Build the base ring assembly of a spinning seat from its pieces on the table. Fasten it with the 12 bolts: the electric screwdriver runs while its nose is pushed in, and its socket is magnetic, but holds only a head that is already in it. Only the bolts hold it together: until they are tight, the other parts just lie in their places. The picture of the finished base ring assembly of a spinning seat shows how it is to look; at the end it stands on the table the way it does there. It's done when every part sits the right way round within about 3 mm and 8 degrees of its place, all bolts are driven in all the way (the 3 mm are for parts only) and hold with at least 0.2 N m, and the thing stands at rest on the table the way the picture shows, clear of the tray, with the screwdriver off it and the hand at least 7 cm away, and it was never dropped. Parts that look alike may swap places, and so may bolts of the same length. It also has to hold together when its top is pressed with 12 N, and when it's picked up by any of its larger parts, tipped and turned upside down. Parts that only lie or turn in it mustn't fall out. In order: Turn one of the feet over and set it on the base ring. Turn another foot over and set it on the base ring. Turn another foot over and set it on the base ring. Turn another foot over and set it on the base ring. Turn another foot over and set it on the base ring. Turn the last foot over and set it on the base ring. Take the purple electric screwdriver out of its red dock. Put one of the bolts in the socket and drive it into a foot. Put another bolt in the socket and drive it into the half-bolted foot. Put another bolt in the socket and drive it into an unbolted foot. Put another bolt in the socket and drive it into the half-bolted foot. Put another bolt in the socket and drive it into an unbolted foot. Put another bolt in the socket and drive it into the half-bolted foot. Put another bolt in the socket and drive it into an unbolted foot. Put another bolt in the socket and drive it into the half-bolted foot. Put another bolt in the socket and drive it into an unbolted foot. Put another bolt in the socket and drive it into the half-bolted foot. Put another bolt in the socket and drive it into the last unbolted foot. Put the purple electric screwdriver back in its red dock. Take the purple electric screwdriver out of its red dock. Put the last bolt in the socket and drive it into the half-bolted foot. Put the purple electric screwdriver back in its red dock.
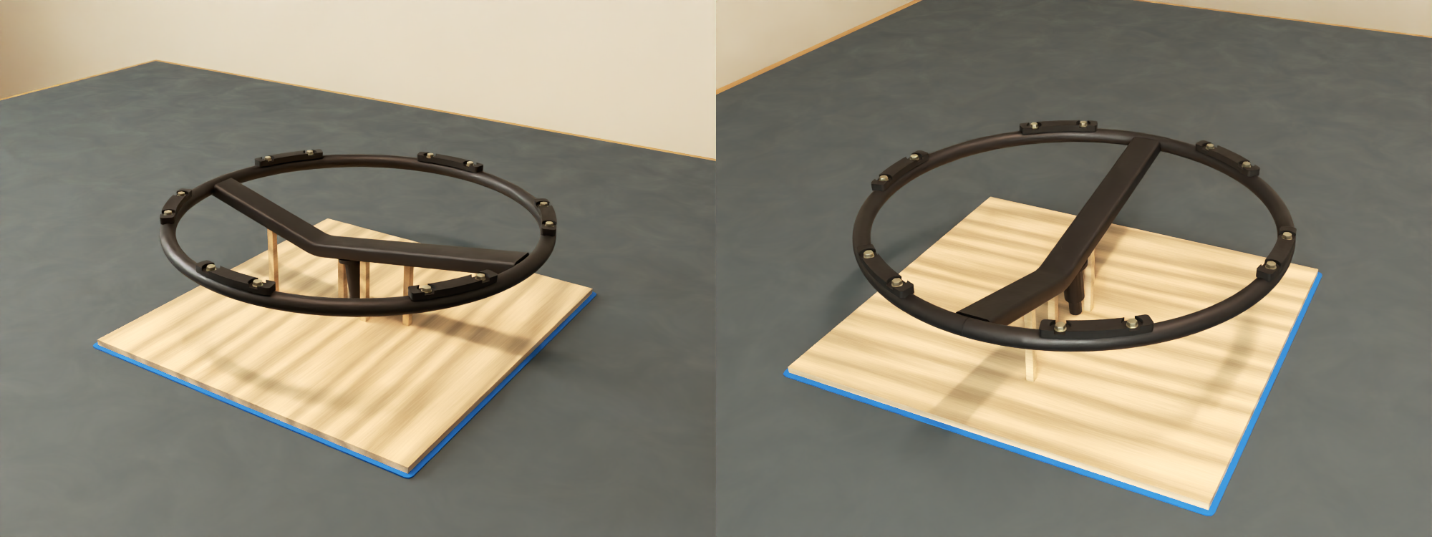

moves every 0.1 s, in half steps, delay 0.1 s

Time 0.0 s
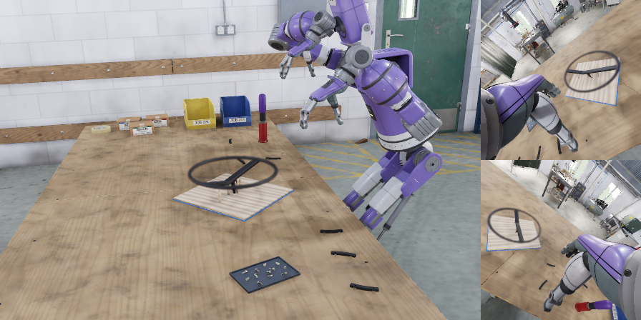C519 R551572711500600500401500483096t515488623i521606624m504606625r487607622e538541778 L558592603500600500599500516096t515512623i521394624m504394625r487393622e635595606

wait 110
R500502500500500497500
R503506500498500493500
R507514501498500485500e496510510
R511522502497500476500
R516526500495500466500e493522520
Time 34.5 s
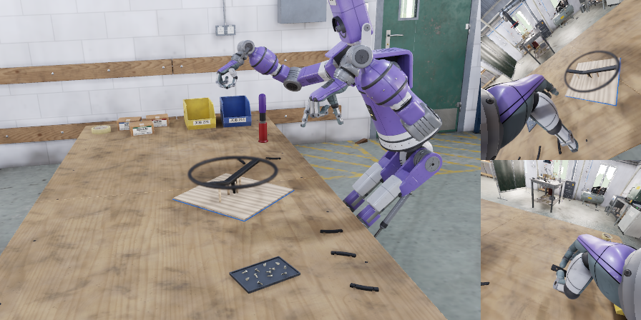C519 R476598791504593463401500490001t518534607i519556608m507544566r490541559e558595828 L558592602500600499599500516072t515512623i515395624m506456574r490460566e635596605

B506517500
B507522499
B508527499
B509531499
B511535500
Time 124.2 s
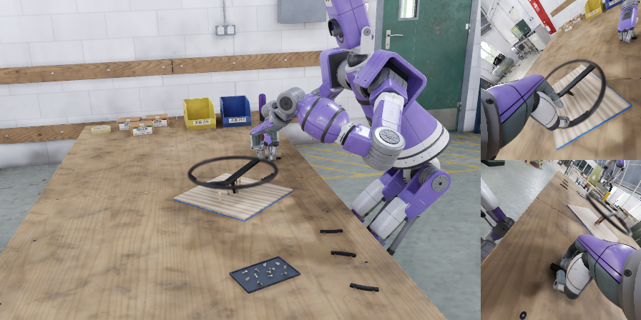C519 R527663724501600500490500400001t518534606i519556608m506544567r490542559e587612790 L515619606499600501579501439011t515472625i515434625m507457574r490460566e593601559

R498478499i501496498 L489464506519490490500i500497500
R498466499 L483440507530482484500
R498448499 L476420509541474480500
R498422499498502499500 L471410515550470477500
R492408491495506493500 L466416523552468477500
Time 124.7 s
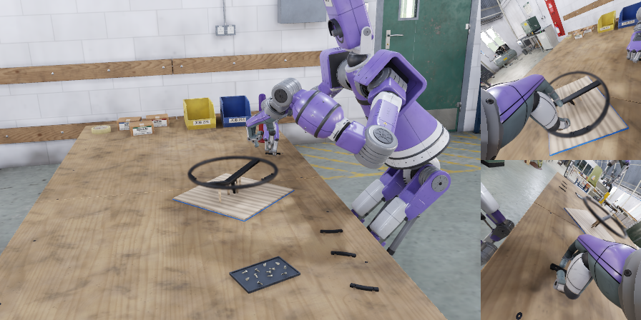C519 R527654724500600500490500400001t518534606i519556608m506544567r490542559e585607792 L511606609508596526588505453017t515476625i515431625m507457574r490460566e585599561

R477410472489516482500 L460432534554466475500
R462424453481526470500 L449454543554466475500
R446436437476534460500 L438476552555466474500
R439448430472538456500 L431494557555466474500
R436454430470540455500 L431506557554466475500
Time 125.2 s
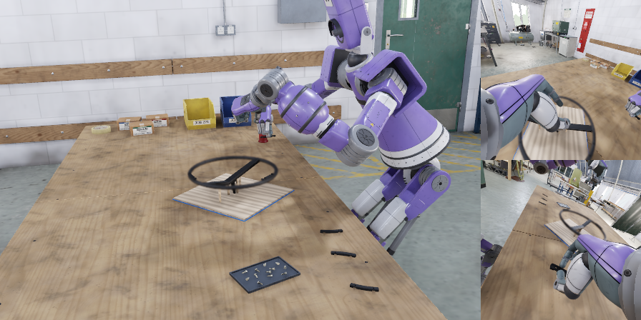C519 R519634713522596484469491405001t518534606i519556608m506544566r490542559e569610785 L499591621514569571598499482017t515476625i515431625m507457574r490460566e574603569

R437456429470542455500 L438514552554466475500
R443456426470542455500 L452520543554466475500
R445454423470542455500 L464526532555464474500
R444452424472542454500 L475530526557464475500
R444456427472542454500 L481528528551468478500
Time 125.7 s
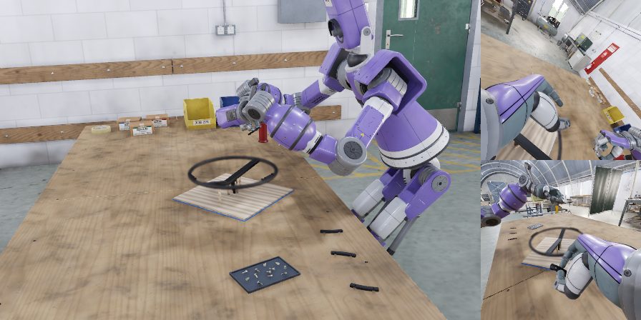C519 R505621692545573449433490426001t518534606i519556608m506544566r490542559e555617771 L485594634499526597597478507017t515476625i515431625m507457574r490460566e574616578

R444456430470544455500 L483524541541474480500
R444458430470544455500 L485518548529482485500
R444454430470544455500 L491510543514490493500
R444454427470542455500 L495504527504496498500
R441450424470544455500
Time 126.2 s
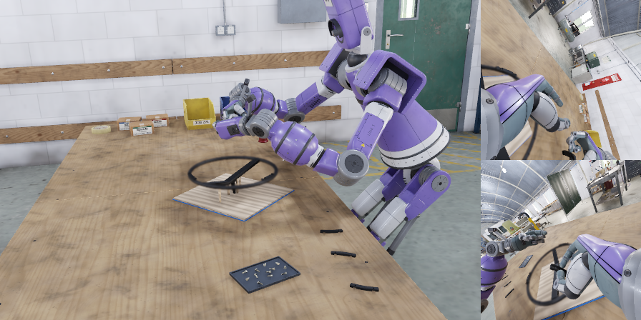C519 R490608673544537418411508456001t518534606i519556608m506544566r490542559e548620758 L481597644484500599592463515017t515476625i515431625m507457574r490460566e576624584

R443450426472542456500 L499502504
R452452431473540458500
R462462443478534465500
R475476459484526476500
R484488476491516486500
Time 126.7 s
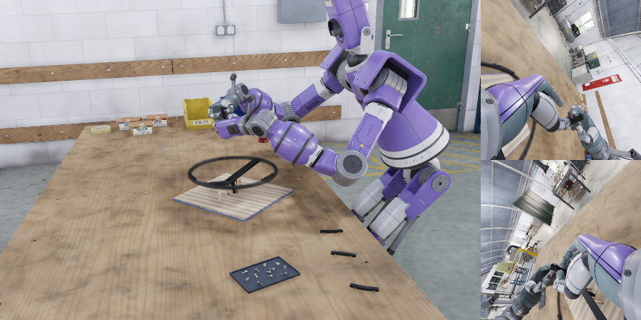C519 R478595655522504402408534481001t518534606i519556608m506544566r490542559e543621746 L480598645484500599592463515017t515476625i515431625m507457574r490460566e576624585

R494498489495508493500
hold
hold
R500500503
hold
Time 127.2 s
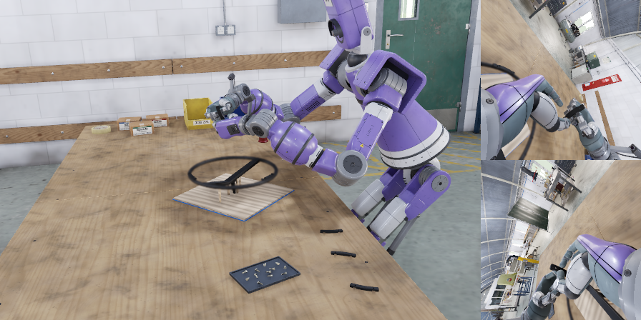C519 R476594652517500401409538485001t518534606i519556608m506544566r490542559e543622744 L480597645484500599592463515017t515476625i515431625m507457574r490460566e576624585

hold
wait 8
Rt501503499
hold
hold
hold
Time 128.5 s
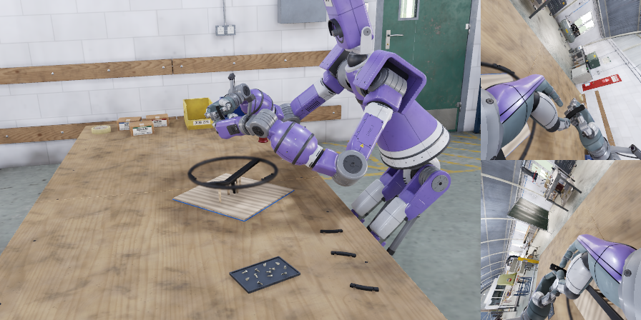C519 R476594653517500401409538485001t518534607i519556608m506544566r490542559e543622745 L480597645484500599592463515017t515476625i515431625m507457574r490460566e576624585

hold
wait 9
Rt500503499 L499500502
L496502510504502498500
L491502522507504495500
L488504529509504492500
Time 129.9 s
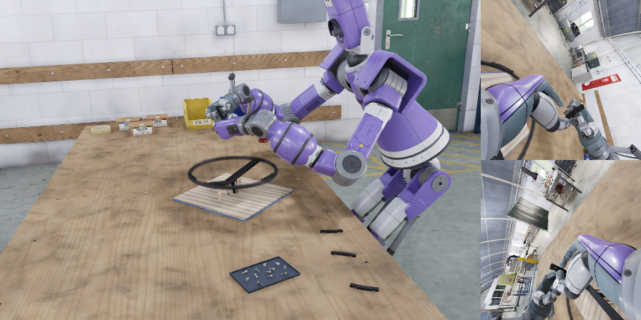C519 R476594652517500401409538485001t518534607i519556608m506544566r490542559e543622745 L480598647485498599591461513017t515476625i515431625m507457574r490460566e575624586

L488502529509504492500
L492502525507504495500
L496500520
L498500514
L499498510
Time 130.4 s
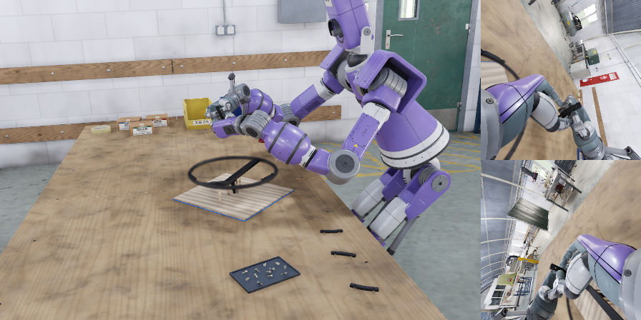C519 R476594653517500401409538485001t518534607i519556608m506544566r490542559e543622745 L478598653487494599590457509017t515476625i515431625m507457574r490460566e572625590

L500498506
hold
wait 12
Lt500495500i500503500
Lt500493500i500504500
Li500504500
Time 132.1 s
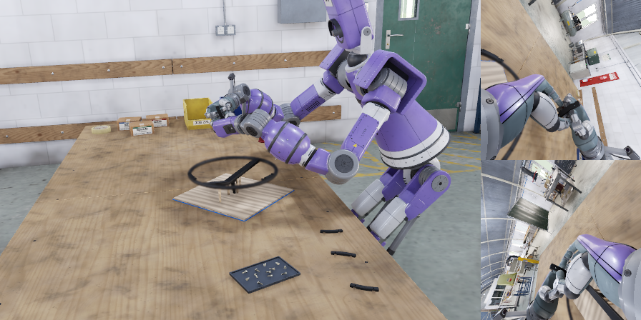C519 R476594653517500401409538485001t518534607i519556608m506544566r490542559e543622745 L478598653487494599590458509014t515473625i515432625m507457574r490460566e571625590

Lt500495500i500504500
Lt500495500i500505500
Lt500495500
Lt500495500i501505500
Lt500500499i501505500
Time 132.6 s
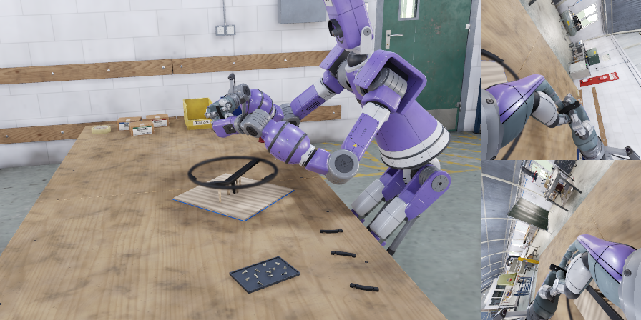C519 R476594653517500401409538485001t518534607i519556608m506544566r490542559e543622745 L478598653487494599590458509004t515466625i515438625m507457574r490460566e571625590

Li500505500
Li500505500
Lt500496499i500502499
Rt500504498 Lt501492498i501503498m500500498r500500498
Lm500500497r500500497
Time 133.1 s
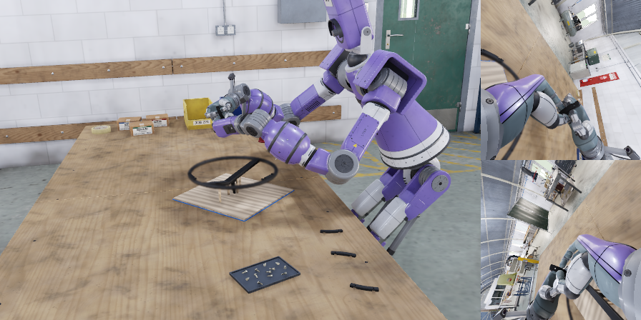C519 R476594652517500401409538485001t518534607i519555607m506544566r490542559e543622745 L478598653487494599590458509002t515467624i516443626m507457574r490460566e571625590

Lm500500497
Lt500495499i500504499m500500497r500500497
Lm500500497r500500497
hold
Lt501495499m500500498r499499498
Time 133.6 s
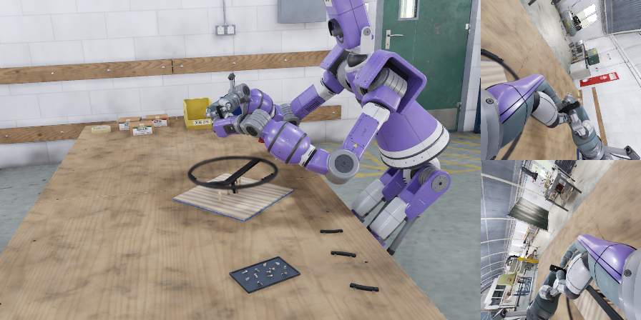C519 R476594652517500401409538485001t518534607i519556608m506544566r490542559e543622744 L478598653487494599590458509000t515465624i516443625m507456569r490459561e571625590

hold
hold
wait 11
Ri500497499
hold
hold
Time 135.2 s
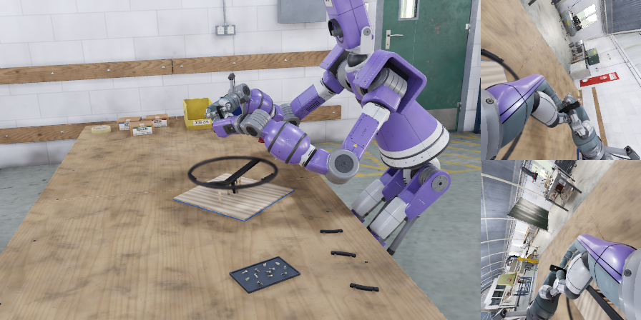C519 R476594653517500401409538485001t518534607i519556608m506544566r490542559e543622744 L478598653487494599590458509000t515465624i516443625m507456568r489458560e571625590

hold
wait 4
Rt501502499i501498499
Rt500501500i500499500
Rt500499500i500501500
Rt500498500i500502500
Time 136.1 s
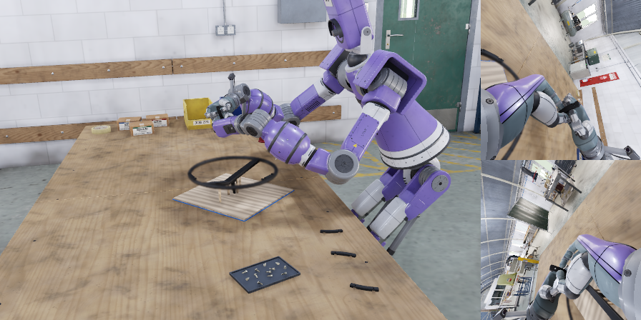C519 R476594652517500401409538485001t518534607i519556608m506544566r490542559e543622744 L478598653487494599590458509000t515465624i516443625m507456568r489458560e571625590

Rt500497500i500503500
Rt500495500i499506500m500500502r500499501
Rt499493501i498509500m500500504r500499504 Lt500495499
Rt500496500m500500506r500499505
Rm500500505r500499505
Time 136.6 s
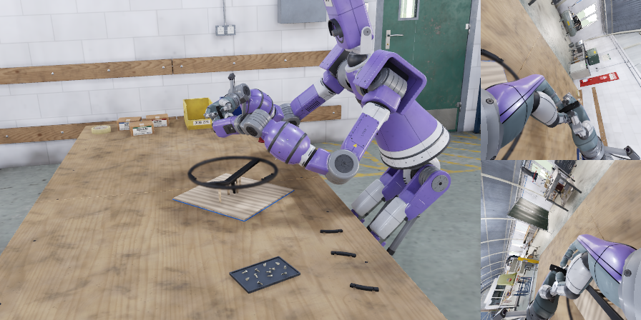C519 R476594653517500401409538485011t517527607i518564608m506544569r490541561e543622745 L478598653487494599590458509000t515465624i516442625m507456568r489458560e571625590

hold
Rm500500502
Rr500500501
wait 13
L501500498
R499500510 L502502489
R499500526502500501500 L504502474
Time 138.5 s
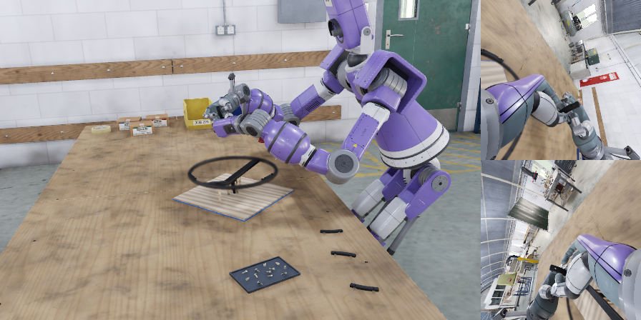C519 R476594653517500401409538485013t518527607i517567608m506543574r490540566e543622745 L478598653487494599590458509000t514464624i516442625m507456568r489458560e572625590

R498502554507498504500 L499506462488506505500
R501502578515494508500 L489510458472514513500
R507498586531488516500 L477514475456524520500t501495499
R515490585546482527500 L470516495446528525500
R524484579557478532500 L466516508442530526500
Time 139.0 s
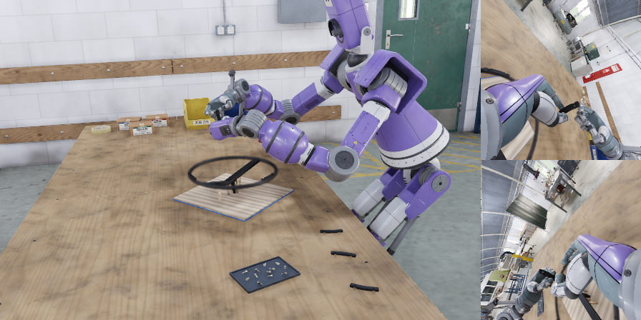C519 R477594669521517404406532485013t518527607i517567608m506543574r490540566e544615758 L476601645499516599595469506000t515464625i516442625m507456568r489458560e566617587

R528484578560476532500 L469518510439530527500
R529486573560476532500 L471518509441530525500t501495498
R529486573559476533500 L469520510442530526500
R529488570559478533500 L468520512441530528500
R530488566560478532500 L470520516441530528500
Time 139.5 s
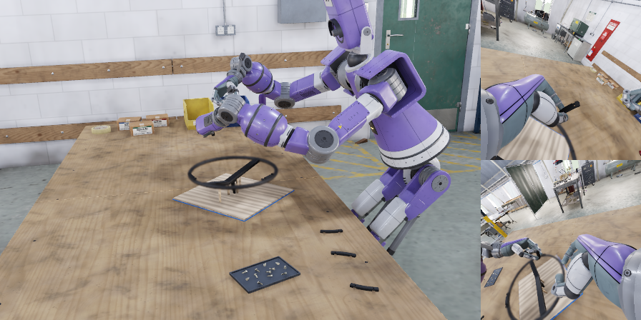C519 R484593690525569432403513478013t518527607i517567608m506543574r490540566e542598771 L468608647514564576599491489000t515464624i516442625m507456568r489458560e552602592

R533490566560478532500 L471518515439530527500
R534494567560476532500 L472518513439530527500
R533498566559478530500 L472518513442530526500
R531496562554480529500 L474522514442530526500
R524496548544484523500 L476526516442530526500
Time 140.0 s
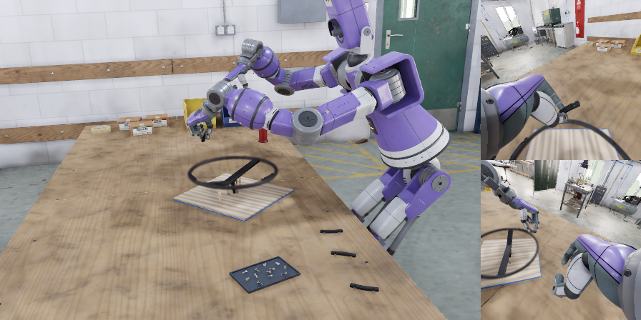C519 R492592709509598481407501463013t518527607i517567608m506543574r490540566e545588779 L460614649509595529593502464000t515464624i516442625m507456568r489458560e543592601

R519498533531488516500 L477530517442530526500
R510500516515492508500 L484542512459522520500e493494517
R503500505506498502500 L491554508472514513500
L496552502
L497544503496502502500
